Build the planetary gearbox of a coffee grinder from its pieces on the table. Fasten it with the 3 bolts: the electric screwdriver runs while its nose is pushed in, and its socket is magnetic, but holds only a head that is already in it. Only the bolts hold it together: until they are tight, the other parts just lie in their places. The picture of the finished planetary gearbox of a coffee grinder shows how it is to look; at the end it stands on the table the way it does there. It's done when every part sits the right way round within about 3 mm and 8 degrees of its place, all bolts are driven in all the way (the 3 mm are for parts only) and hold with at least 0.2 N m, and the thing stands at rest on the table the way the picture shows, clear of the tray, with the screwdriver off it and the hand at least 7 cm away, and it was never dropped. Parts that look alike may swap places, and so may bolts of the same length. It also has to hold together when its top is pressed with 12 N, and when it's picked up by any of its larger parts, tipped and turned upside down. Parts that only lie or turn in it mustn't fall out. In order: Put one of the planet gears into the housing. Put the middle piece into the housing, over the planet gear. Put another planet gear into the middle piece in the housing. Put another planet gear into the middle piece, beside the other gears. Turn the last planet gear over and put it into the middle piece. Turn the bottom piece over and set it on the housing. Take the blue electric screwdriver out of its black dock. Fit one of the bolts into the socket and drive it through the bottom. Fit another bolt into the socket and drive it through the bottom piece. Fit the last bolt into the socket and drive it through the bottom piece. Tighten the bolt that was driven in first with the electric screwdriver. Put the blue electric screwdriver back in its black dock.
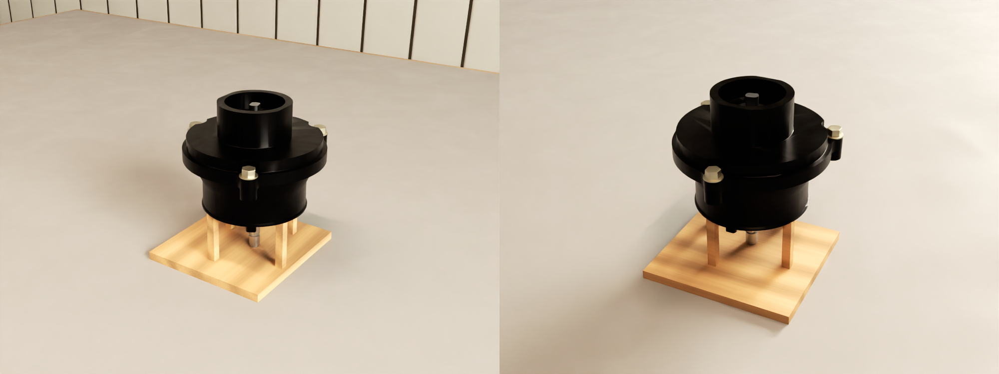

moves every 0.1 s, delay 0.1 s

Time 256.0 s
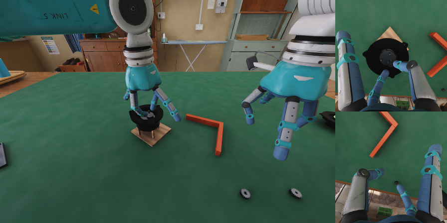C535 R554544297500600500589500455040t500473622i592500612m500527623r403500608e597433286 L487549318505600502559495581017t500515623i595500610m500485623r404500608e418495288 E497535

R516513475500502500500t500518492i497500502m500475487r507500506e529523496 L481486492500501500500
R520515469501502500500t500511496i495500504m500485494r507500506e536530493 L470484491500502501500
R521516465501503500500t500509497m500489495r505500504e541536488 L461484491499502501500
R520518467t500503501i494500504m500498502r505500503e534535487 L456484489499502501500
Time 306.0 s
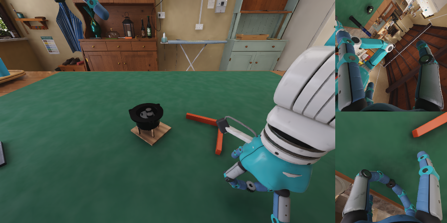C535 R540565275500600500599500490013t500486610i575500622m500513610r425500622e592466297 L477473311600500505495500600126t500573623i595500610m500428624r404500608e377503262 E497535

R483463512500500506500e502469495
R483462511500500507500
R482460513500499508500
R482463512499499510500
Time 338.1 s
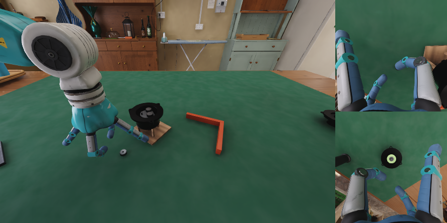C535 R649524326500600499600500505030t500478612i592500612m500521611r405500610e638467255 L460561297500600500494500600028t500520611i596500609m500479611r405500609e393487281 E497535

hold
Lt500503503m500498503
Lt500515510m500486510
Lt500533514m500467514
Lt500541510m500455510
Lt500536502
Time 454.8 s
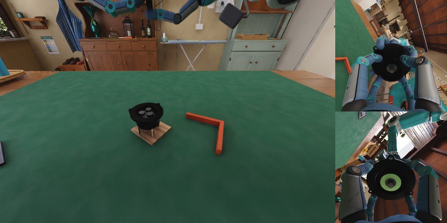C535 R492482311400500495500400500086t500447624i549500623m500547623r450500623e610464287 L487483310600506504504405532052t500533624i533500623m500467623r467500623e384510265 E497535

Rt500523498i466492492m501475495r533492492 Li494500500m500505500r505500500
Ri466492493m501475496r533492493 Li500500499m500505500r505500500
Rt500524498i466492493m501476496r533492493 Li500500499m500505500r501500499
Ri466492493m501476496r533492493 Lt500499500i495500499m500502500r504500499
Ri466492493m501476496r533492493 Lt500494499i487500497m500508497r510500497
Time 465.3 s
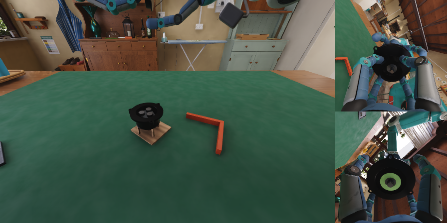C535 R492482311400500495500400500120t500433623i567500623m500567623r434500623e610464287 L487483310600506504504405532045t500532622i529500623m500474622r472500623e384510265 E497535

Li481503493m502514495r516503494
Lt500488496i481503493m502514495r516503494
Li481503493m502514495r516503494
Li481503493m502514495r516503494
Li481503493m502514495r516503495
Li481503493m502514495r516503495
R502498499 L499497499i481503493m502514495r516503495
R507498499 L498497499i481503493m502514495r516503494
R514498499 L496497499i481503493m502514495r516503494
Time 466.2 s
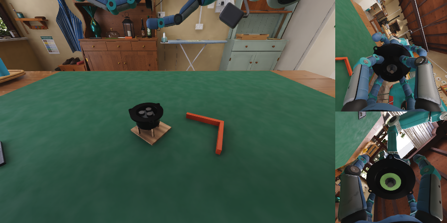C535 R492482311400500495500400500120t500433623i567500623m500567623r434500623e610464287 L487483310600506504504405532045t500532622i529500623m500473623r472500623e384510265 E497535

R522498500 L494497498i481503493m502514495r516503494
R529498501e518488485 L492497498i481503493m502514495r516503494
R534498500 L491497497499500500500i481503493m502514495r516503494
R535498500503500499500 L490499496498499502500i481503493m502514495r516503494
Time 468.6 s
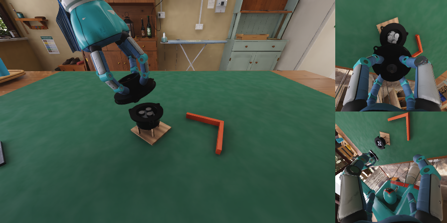C535 R563490297431572496522516404120t500433623i567500623m500567623r434500623e640444238 L479525309529596502516493598045t500532622i529500623m500474623r472500623e395475284 E497535

R525501491517478489500 L509520520497487516500i481503493m503513495r516503494
R525501491517477489500 L508520517499488514500i481503493m503513495r516503494
R525502491516476489500 L506519511500492509500i481503493m503513495r516503494
R525502491515476488500 L503516506500496505500i481503493m503513495r516503494
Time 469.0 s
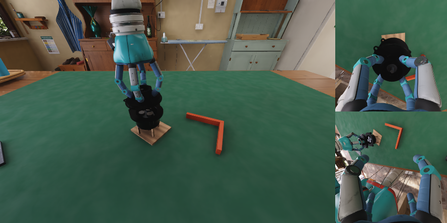C535 R575491293445584497555533424120t500433623i567500623m500567623r434500623e641444233 L482536317505600501496500600045t500532622i529500623m500474623r472500623e413476290 E497535

R524502491513475488500 L500512502i481503493m503513495r516503494
R524502491512475489500 L499506499i481503493m503513495r516503494
R525502489511474489500 L499501499i481503493m503513495r516503494
R526501488510474488500 Li481503493m503513495r516503494
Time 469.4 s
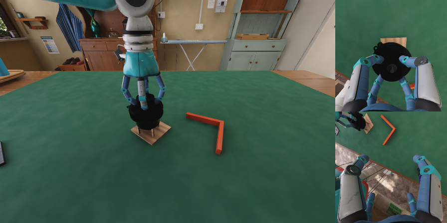C535 R586493290462592497584534458120t500433623i567500623m500567623r434500623e641444228 L483542319500600500493500600045t500532622i529500623m500474623r472500623e417478290 E497535

R525501489508474488500 Li481503493m503513495r516503494
R525502491507473488500 Li481503493m503513495r516503494
R526502491506472488500 Li481503493m503513495r516503494
R525502491505473488500 Li481503493m503513495r516503494
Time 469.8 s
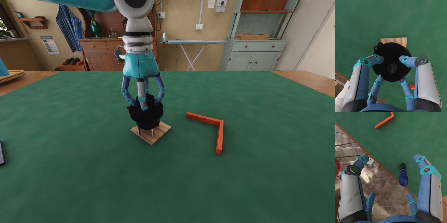C535 R598495285480598498598520500120t500433623i567500623m500567623r434500623e642445222 L483542319500600500493500600045t500532622i529500623m500474623r472500623e417479291 E497535

R522502491503475489500e501505490 Li481503493m503513495r516503494
R518502492502479491500 Li481503493m503513495r516503494
R513501494501485494500 Li481503493m503513495r516503494
R507500496501491496500 Li481503493m503513495r516503494
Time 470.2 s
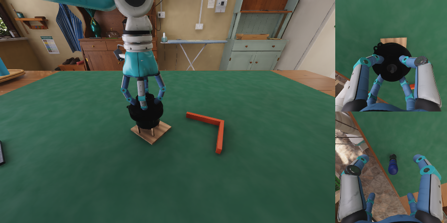C535 R608496282496600499593504537120t500433623i567500623m500567623r434500623e642445217 L483542319500600500493500600045t500532622i529500623m500474623r472500623e417478291 E497535

Li481503493m503513495r516503494
Li481503493m503513495r516503494
R500498500500500500500 Li481503493m503513495r516503494
Li481503493m503513495r516503494
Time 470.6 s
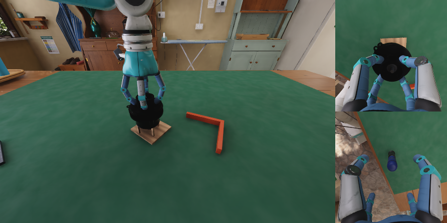C535 R610496281500600500590500544120t500433623i567500623m500567623r434500623e642445216 L483542319500600501493499600045t500532622i529500623m500474623r472500623e417478291 E497535

R500498499 Li481503493m503513495r516503494
Li481503493m503513495r516503494
Li481503493m503513495r516504494
Li481503493m503513495r516504494
Li481503493m503513495r516504494
Li481503493m503513495r516504494
Li481503493m503513495r516504494
Li481503493m503513495r516504494
Li481504493m503513495r516504494
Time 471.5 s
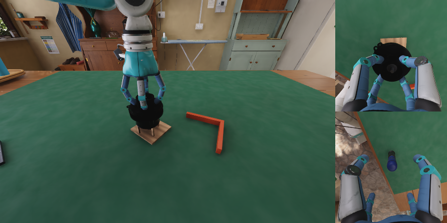C535 R610496281500600500590500545120t500433623i567500623m500567623r434500623e642445216 L483542319500600500493500600045t500532622i529500623m500474623r472500623e417478291 E497535

Li481504493m503513495r516504494
Li481504493m503513495r516504494
Li481504493m503513495r516504494
Li481504493m503513495r516504494
Li481504493m503513495r516504494
Li481504493m503513495r516504494
Li481504493m503513495r516504494
Li481504493m503513495r516504494
Li481504493m503513495r516504494
Li481504493m503513495r516504494
Li481504493m503513495r516504494
Li481504493m503513495r516504494
Li481504493m503513495r516504494
Li481504493m503513495r516504494
Li481504493m503513495r516504494
Li481504493m503513495r516504494
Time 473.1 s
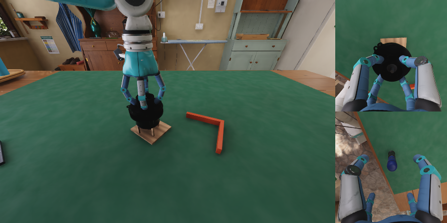C535 R610496281500600500590500545120t500433623i567500623m500567623r434500623e642445216 L483542319500600500493500600045t500532622i529500623m500474623r472500623e417478291 E497535

Li481504493m503513495r516504494
Li481504493m503513495r516504494
Li481504493m503513495r516504494
Li481504493m503513495r516504494
Li481504493m503513495r516504494
Li481504493m503513495r516504494
Li481504493m503513495r516504494
Li481504493m503513495r516504494
Li481504493m503513495r516504494
Li481504493m503513495r516504494
Li481504493m503513495r516504494
Li481504493m503513495r516504494
Li481504493m503513495r516504494
Li481504493m503513495r516504494
Li481504493m503513495r516504494
Li481504493m503513495r516504494
Li481504493m503513495r516504494
Li481504493m503513495r516504494
Li481504493m503513495r516504494
Li481504493m503513495r516504494
Li481504493m503513495r516504494
Li481504493m503513495r516504494
Li481504493m503513495r516504494
Li481504493m503513495r516504494
Li481504493m503513495r516504494
Li481504493m503513495r516504494
Li481504493m503513495r516504494
Li481504493m503513495r516504494
Li481504493m503513495r516504494
Li481504493m503513495r516504494
Li481504493m503513495r516504494
Li481504493m503513495r516504494
Li481504493m503513495r516504494
Li481504493m503513495r516504494
Li481504493m503513495r515504494
Li481504493m503513495r515504494
Li481504493m503513495r516504494
Li481504493m503513495r516504494
Li481504493m503513495r516504494
Li481504493m503513495r516504494
Li481504493m503513495r516504494
Li481504493m503513495r516504494
Li481504493m503513495r516504494
Li481504493m503513495r516504494
Li481504493m503513495r516504494
Li481504493m503513495r516504494
Li481504493m503513495r516504494
Li481504493m503513495r516504494
Li481504493m503513495r516504494
Li481504493m503513495r516504494
Li481504493m503513495r516504494
Li481504493m503513495r516504494
Li481504493m503513495r516504494
Li481504493m503513495r516504494
Li481504493m503513495r516504494
Li481504493m503513495r516504494
Li481504493m503513495r516504494
Li481504493m503513495r516504494
Li481504493m503513495r516504494
Li481504493m503513495r516504494
Li482504493m503513495r516504494
Li482504493m503513495r516504494
Li481504493m503513495r516504494
Li482504493m503512495r516504494
Li482504493m503512495r516504494
Li482504493m503512495r516504494
Li482504493m503512495r516504494
Li482504493m503512495r516504494
Li482504494m503512496r516504495
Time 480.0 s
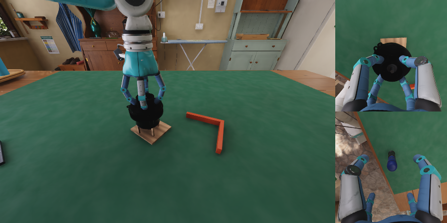C535 R610496281500600500590500545120t500433623i567500623m500567623r434500623e642445216 L483542319500600500493500600045t500532622i529500623m500473622r471500623e417478291 E497535

Li482504494m503512496r516504494
Li482504494m503512496r516504494
Li481504493m503513495r516504494
Li481504493m503513495r516504494
Li481504493m503512495r516504494
Li482504494m503512496r516504495
Li482504493m503512496r516504494
Li481504493m503512496r516505494
Li481504493m503512496r516504494
Li482504494m503512496r516504495
Li482504494m503512496r516505495
Lt500487496i482504494m503512496r516505495
Li481504493m503512496r516505494
Li481504493m503513495r516505494
Lt500488496i482504493m503513495r516504494
Li482504493m503513495r516504494
Li482504493m503513495r516504494
Li482504494m503513496r516504494
L500499499i482504494m503513496r516504494
L501500499i482504494m503513496r516504494
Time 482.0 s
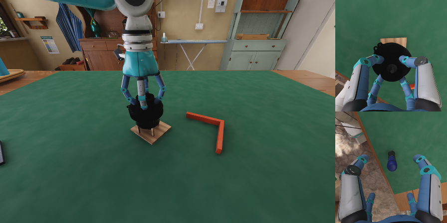C535 R610496281500600500590500545120t500433623i567500623m500567623r434500623e642445216 L483542319500600501493500600045t500532622i529500623m500473623r471500623e417478291 E497535

L501501498i481504493m503513495r516504494
L500501498499500500500i481504493m503513495r516504494
Li481504493m503513495r516504494
L500499499t500489496i482504493m503512495r516505494
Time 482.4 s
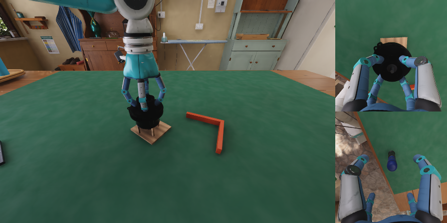C535 R610496281500600500590500545120t500433623i567500623m500567623r434500623e642445216 L483543319500600500493500600045t500532622i529500623m500474623r471500623e417479291 E497535

Li482505493m503512495r516505494
Li482505493m503512495r516505494
Lt500488496i482505494m503512496r516505494
Li483505494m503512496r516505494
Li483505494m503512496r516505494
Li482505494m503512496r516505494
Li482505494m503512496r516505494
Li482505494m503512496r516505494
Li482505494m503512496r516505495
Li482505494m503512496r516505495
Li482505494m503512496r516505495
Li482505493m503512495r516505494
Li482505493m503512495r516505494
Li482505493m503512495r516505494
Li483505494m503512496r516505494
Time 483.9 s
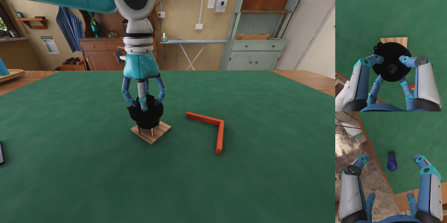C535 R610496281500600500590500545120t500433623i567500623m500567623r434500623e642445216 L483543319500600500493500600045t500532622i529500623m500474622r471500623e417479291 E497535

Li483505494m503512496r516505494
Li483505494m503512496r516505494
Li483505494m503512496r516505494
Li483505494m503512496r516505494
Li483505494m503512496r516505494
Li483505494m503512496r516505494
Li483505494m503512496r516505494
Li483505494m503512496r516505494
Li483505494m503512496r516505494
Li483505494m503512496r516505494
Li483505494m503512496r516505494
Li483505494m503512496r516505494
Li483505494m503512496r516505494
Li483505494m503512496r516505494
Li483505494m503512496r516505494
Li483505494m503512496r516505494
Li483505494m503512496r516505494
Li483505494m503512496r516505494
Li483505494m503512496r516505494
Li483505494m503512496r516505494
Li483505494m503512496r516505494
Li483505494m503512496r516505494
Li483505494m503512496r516505494
Li483505494m503512496r516505494
Li483505494m503512496r516505494
Li483505494m503512496r516505494
Li483505494m503512496r516505494
Li483505494m503512496r516505494
Li483505494m503512496r516505494
Li483505494m503512496r516505494
Li483505494m503512496r516505494
Li483505494m503512496r516505494
Li483505494m503512496r516505494
Li483505494m503512496r516505494
Li483505494m503512496r516505494
Li483505494m503512496r516505494
Li483505494m503512496r516505494
Li483505494m503512496r516505494
Li483505494m503512496r516505494
Li483505494m503512496r516505494
Li483505494m503512496r516505494
Li483505494m503512496r516505494
Li483505494m503512496r516505494
Li483505494m503512496r516505494
Li483505494m503512496r516505494
Li483505494m503512496r516505494
L499499499500502500500i483505494m503512496r516505494
L499500498500505500500i483505494m503512496r516505494
L499500498500504500500i483505494m503512496r516505494
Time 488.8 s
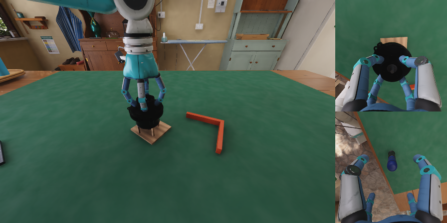C535 R610496281500600500590500545120t500433623i567500623m500567623r434500623e642445216 L483543319500600500494500600045t500532622i529500623m500474622r471500623e417479291 E497535

Li483505494m503511496r516505494
Li483505494m503511496r516505494
Li483505494m503511496r516505494
Li483505494m503512496r516505494
Li483505494m503512496r516505494
Li483505494m503511496r516505494
Li483505494m503511496r516505494
Li483505494m503511496r516505494
Li483505494m503511496r516505494
Li483505494m503511496r516505494
Li483505494m503511496r516505494
Li483505494m503511496r516505494
Li483505494m503511496r516505494
Li483505494m503511496r516505494
Li483505494m503511496r516505494
Li483505494m503511496r516505494
Li483505494m503511496r516505494
Li483505494m503511496r516505494
Li483505494m503511496r516505494
Li483505494m503511496r516506494
Li483505494m503511496r516506494
Li483505494m503511496r516506495
Li483505494m503511496r516506495
Li483505494m503511496r516506495
Li482505493m503511496r516506494
Li482505493m503511496r516506494
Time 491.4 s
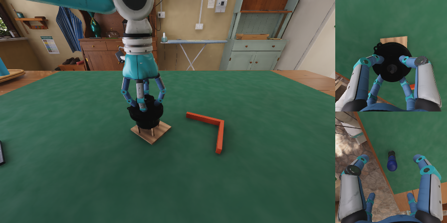C535 R610496281500600500590500545120t500433623i567500623m500567623r434500623e642445216 L483543319500600500498500600045t500532622i529500623m500474622r471500623e417479290 E497535

Li482505494m503511496r516506494
Li483505494m503511496r516506494
Li483505494m503511496r516506494
Li483505494m503511496r516506494
Li483505494m503511496r516506495
Li483505494m503511496r516506495
Li483505494m503511496r516506495
Li482505493m503511496r516506494
Li482505493m503511496r516506494
Li483505494m503511496r516506494
Li483505494m503511496r516506494
Li483505494m503511496r516506494
Li483505494m503511496r516506494
Li483505494m503511496r516506495
Li483505494m503511496r516506495
Li483505494m503511496r516506494
Li483505494m503511496r516506494
Li483505494m503511496r516506494
Li483505494m503511496r516506494
Li483505494m503511496r516506494
Li483505494m503511496r516506495
Li483505494m503511496r516506495
Li483505494m503511496r516506495
Li483505494m503511496r516506494
Li483505494m502511496r516506494
Li483505494m502511496r516506494
Li483505494m502511496r516506494
Li483505494m502511496r516506495
Li483505494m502511496r516506495
Li483505494m502511496r516506495
Li483505494m502511496r516506494
Li482505494m502511496r516506494
Li483505494m502511496r516506494
Li483505494m502511496r516506495
Li482505494m502511496r516506495
Li482505494m502511496r516506495
Li482505493m502511496r516506494
L499500499500501500500i482505493m502511496r516506494
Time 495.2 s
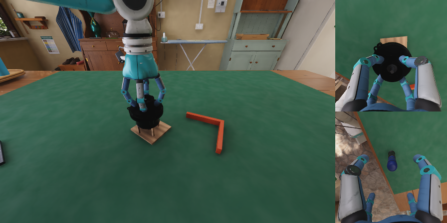C535 R610496281500600500590500545120t500433623i567500623m500567623r434500623e642445216 L483543319500600500498500600045t500532622i529500623m500474622r471500623e417479290 E497535

L499500500500503500500i482505493m502511496r516506494
L499500500500505500500i483505494m502511496r516506495
Li483505494m502512496r516506494
Lt500491498i483500494m500514495r517500494
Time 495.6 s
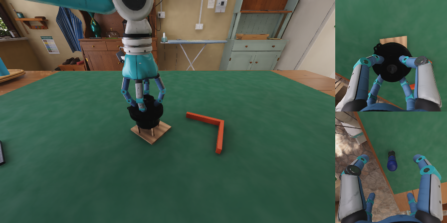C535 R610496281500600500590500545120t500433623i567500623m500567623r434500623e642445216 L482543319500600500502500600042t500530622i527500623m500475622r473500622e416479290 E497535

hold
hold
hold
hold
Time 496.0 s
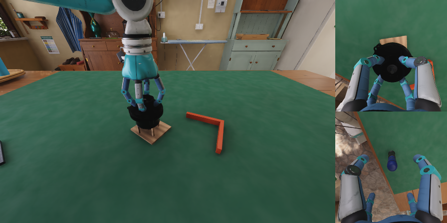C535 R610496281500600500590500545120t500433623i567500623m500567623r434500623e642445216 L482543319500600500503500600042t500530622i527500623m500475622r473500622e416479291 E497535

hold
hold
Lr516500494
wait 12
Lt500490497i484501494r516501494
Li484501494r516501494
Li484501494r516501494
Li484501494r516501494
Li484501494r516501494
Li484501494r516501494
Li484501494r516501494
Li484501494r516501494
Li484501494r516501494
Li484501494r516501494
Li484501494r516501494
Li484501494r516501495
Li484501494r516501495
Li484501494r516501495
Li484501494r516501494
Li484501494r516501494
Li484501494r516501494
Li484501494r516501494
Li484501494r516501494
Li484501494r516501494
Li484501494r516501494
Li484501494r516501494
Li484501494r516501494
Li484501494m500513496r516501494
Li484501494r516501494
Li484501494r516501494
Li484501494m500513495r516501494
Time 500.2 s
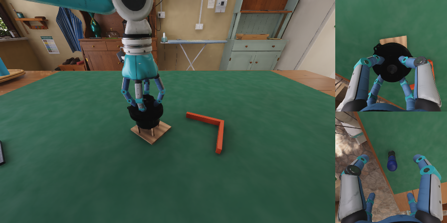C535 R610496281500600500590500545120t500433623i567500623m500567623r434500623e642445216 L482543319500600500503500600042t500530622i527500623m500475622r473500623e416479290 E497535

Li484501494r516501494
Li484502494r516501494
Li484502494r516502494
Li484502494r516502494
Li484502494r516502494
Li484502494r516502494
Li484502494r516502494
Li484502494r516502494
Li484502494r516502494
Li484502494r516502494
Li484502494r516502494
Li484502494r516502494
Li484502494r516502494
Li484502494r516502494
Li484502494r516502494
Li484502494r516502494
L500499500500502500500t500490496i484502494r516502494
L500500500500505500500i484502494r516502494
L500500500500505500500i484502495r516502494
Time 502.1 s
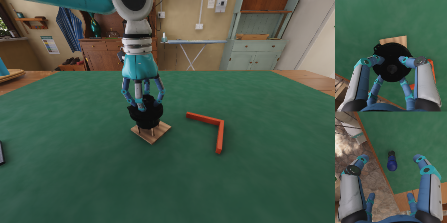C535 R610496281500600500590500545120t500433623i567500623m500567623r434500623e642445216 L482543319500600500505500600041t500530622i527500623m500475622r473500623e416479290 E497535

Lt500490497i484502495r516502494
Li484502494r516502494
Li484502494r516502494
Li484502494r516502494
Li484502494r516502494
Li484502494r516502494
Li484502494r516502494
Li484502494r516502494
Li484502494r516502494
Li484502494r516502494
Li484502494r516502494
Li484502494r516502494
Li484502494r516502494
Li484502494r516502494
Li484502494r516502494
Li484502494r516502494
Li484502494r516502494
Li484502494r516502494
Li484502494r516502494
Li484502494r516502494
Li484502494r516502494
Li484502494r516502494
Li484502494r516502494
Li484502494r516502494
Li484502494r516502494
Li484502494r516502494
Li484502494r516502494
Li484503494r516502494
Li484503494r516502494
Li484503494r516503494
Li484503494r516503494
Li484503494r516503494
Li484503494r516503494
Li484503494r516503494
Li484503494r516503494
Li484503494r516503494
Li484503494r516503494
Li484503494r516503494
Li484503494r516503494
Li484503494r516503494
Li484503494r516503494
Li484503494r516503494
Li484503494r516503494
Li484503494r516503494
Li484503494r516503494
Li484503494r516503494
Li484503494r516503494
Li484503494r516503494
Li484503494r516503494
Li484503494r516503494
Li484503494r516503494
Li484503494r516503494
Li484503494r516503494
Li484503494r516503494
Li484503494r516503494
Li484503494r516503494
Li484503494r516503494
Li484503494r516503494
Li484503494r516503494
Li484503494r516503494
Li484503494r516503494
Li484503494r516503494
Li484503494r516503494
Li484503494r516503494
Li484503494r516503494
L501500499500502500500i484503494r516503494
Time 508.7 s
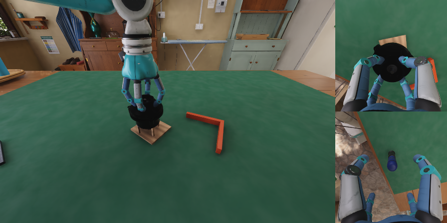C535 R610496281500600500590500545120t500433623i567500623m500567623r434500623e642445216 L482543319500600500508500600042t500530622i527500623m500475622r473500623e416479291 E497535

L501500499500505500500i484503494r516503494
Li484503494r516503494
L501500499500502500500i485503495r515503494
Li485503495r515503494
